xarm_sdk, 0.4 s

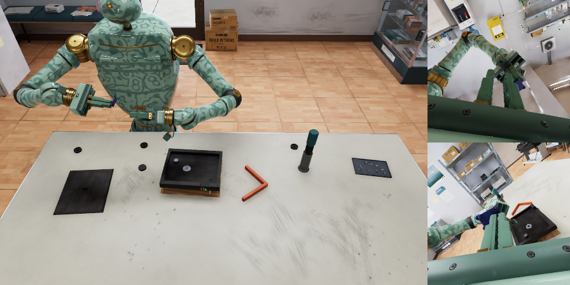R 504 -7 343, 13 99 -10, 91 -16 -39, 2. L 476 67 272, 4 -99 11, 81 9 58, 17. Base. Camera 1412 388 991, -74 -1 -68, -1 100 0
right.set_servo_cartesian([503.7, -7.0, 343.0, -104.4, -66.4, 5.8])
right.set_gripper_position(14)
left.set_servo_cartesian([475.9, 66.9, 272.0, 79.3, 54.2, -6.5])
left.set_gripper_position(131)
base.move(0.0, 0.0, 0.0)

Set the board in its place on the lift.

right.set_servo_cartesian([508.5, -10.0, 270.0, -90.7, -59.9, 0.2])
right.set_gripper_position(0)
left.set_servo_cartesian([475.8, 45.3, 275.7, 78.8, 55.8, -7.1])
